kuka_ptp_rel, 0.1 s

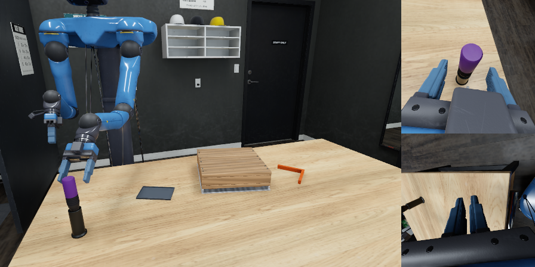R joints -20 -15 136 -1 -90 -97, 405 -97 950, 49 17 -86, -75 -41 -51, 12. L joints 1 28 74 -5 -52 6, 768 239 951, 77 8 -64, 10 -100 0, 70. Torso joints 704. Base. Camera 1423 706 1317, -95 -8 -30, -8 100 -1

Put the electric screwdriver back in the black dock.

R: PTP_REL {A1 -0.03, A2 -0.04, A3 0.05, A4 -0.02, A5 0.00, A6 0.02}
L: PTP_REL {A1 -0.11, A2 -0.53, A3 1.21, A4 -0.06, A5 -0.67, A6 0.06}
